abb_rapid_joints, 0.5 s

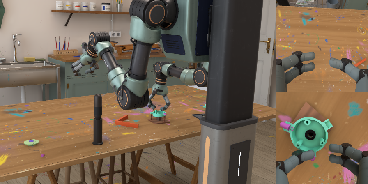R joints 24 -1 71 2 -91 -33, 563 -215 53, 7 5 -100, 83 55 9, 26, tips 0 -23 130, 12 21 131, -12 21 130. L joints 10 -1 123 -1 -88 89, 576 233 285, 70 -1 -71, -1 -100 0, 26, tips 0 22 130, 12 -21 131, -12 -21 130. Torso joints 781. Base. Camera -900 967 553, 79 -57 -21, -58 -82 3
T_ROB_R: MoveAbsJ [23.9,-1.4,71.4,1.6,-91.0,-33.0], vmax, fine, tool0;
T_ROB_R: g_MoveTo 26.4;
T_ROB_R: Set_thumb [0.0,-22.8,130.1];
T_ROB_R: Set_index [11.5,20.6,130.8];
T_ROB_R: Set_middle [-11.5,20.8,130.4];
T_ROB_L: MoveAbsJ [10.2,-1.1,122.8,-0.6,-87.9,88.8], vmax, fine, tool0;
T_ROB_L: g_MoveTo 26.1;
T_ROB_L: Set_thumb [0.0,22.3,129.8];
T_ROB_L: Set_index [11.5,-20.8,130.6];
T_ROB_L: Set_middle [-11.5,-21.1,130.4];
Set_torso [780.6];
Set_base [0.0,0.0,0.0];

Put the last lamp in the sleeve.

T_ROB_R: MoveAbsJ [22.3,1.2,76.5,4.1,-94.5,-33.5], vmax, fine, tool0;
T_ROB_R: g_MoveTo 26.1;
T_ROB_R: Set_thumb [0.0,-22.3,129.7];
T_ROB_R: Set_index [11.5,20.7,130.7];
T_ROB_R: Set_middle [-11.5,21.0,130.3];
T_ROB_L: MoveAbsJ [10.1,-1.1,122.8,-0.6,-87.9,88.8], vmax, fine, tool0;
T_ROB_L: g_MoveTo 26.0;
T_ROB_L: Set_thumb [0.0,22.8,130.4];
T_ROB_L: Set_index [11.5,-20.9,130.5];
T_ROB_L: Set_middle [-11.5,-21.4,130.5];
Set_base [0.0,-0.1,0.0];
